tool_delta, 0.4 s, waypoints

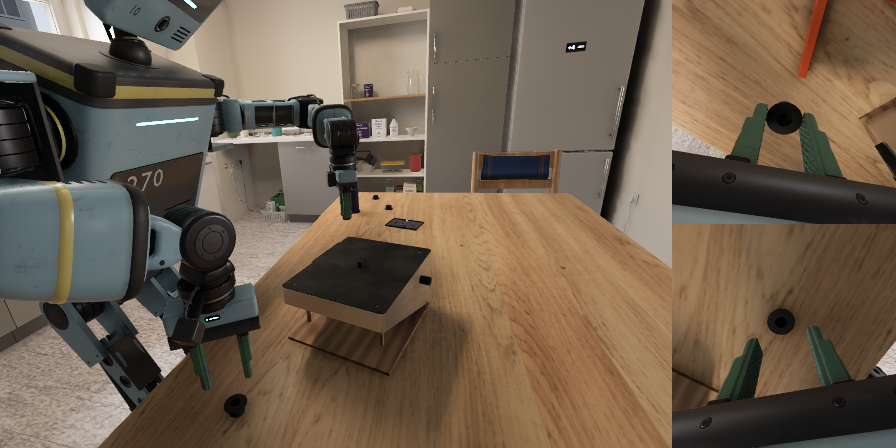R -179 349 378, 0 100 0, -95 0 -32, 46. L 8 283 883, 0 100 0, 17 0 -99, 33. Base. Camera 419, -2 34 94, 100 7 0

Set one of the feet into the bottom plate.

R500500500 L494620477500500500496
